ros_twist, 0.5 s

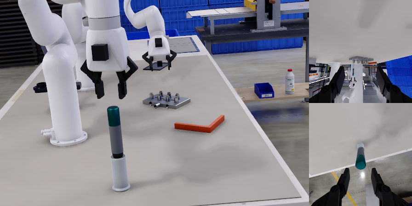R 251 -719 272, -1 -1 -100, 95 -31 0, 50. L 403 280 88, -1 -77 -64, 100 -1 0, 70. Camera 347 -1870 588, 1 95 -30, 100 -3 -7

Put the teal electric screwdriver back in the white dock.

finished: true
